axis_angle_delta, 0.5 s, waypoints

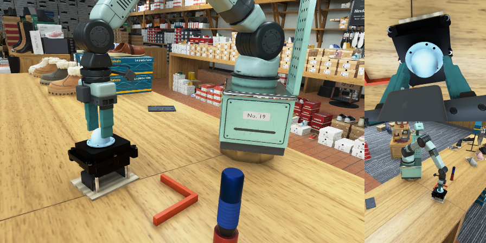R 394 314 156, 0 0 -100, 85 -52 0, 56. Camera 81 870 389, 17 -93 -32, -98 -19 4

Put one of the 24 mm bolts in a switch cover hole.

position: 4.4 -5.7 3.4; rotation: 0.39 0.40 -0.83 6.1; gripper: 6.3
